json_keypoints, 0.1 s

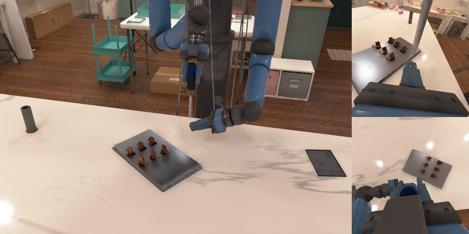R 391 -19 293, 51 0 -86, 0 -100 0, 35. L 380 -5 98, 0 -91 -41, -100 0 0, 3. Camera 1369 166 747, -83 -20 -52, -24 97 0
{"right": {"points": [330.2, -18.4, 396.7, 391.2, 8.8, 293.3, 391.3, -46.2, 293.6]}, "left": {"points": [379.1, 104.2, 146.7, 368.2, -5.5, 97.9, 390.9, -5.4, 97.9]}}

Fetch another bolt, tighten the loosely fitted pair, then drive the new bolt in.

{"right": {"points": [329.7, -18.0, 392.5, 390.8, -8.1, 289.1, 390.8, -28.5, 289.2]}, "left": {"points": [379.0, 104.2, 146.8, 366.6, -5.5, 98.0, 392.3, -5.4, 98.0]}}
